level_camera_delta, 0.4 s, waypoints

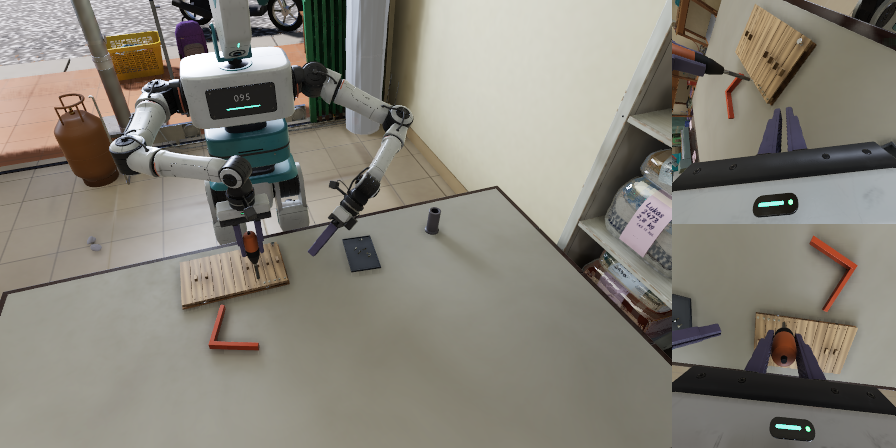R -245 835 843, 0 100 1, -96 1 -29, 38. L -84 936 936, -64 68 -36, 19 60 78, 9. Base. Camera 1761, -1 66 75, 100 2 0

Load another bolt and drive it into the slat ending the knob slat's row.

R499504499499499500490 L554500514480556446501
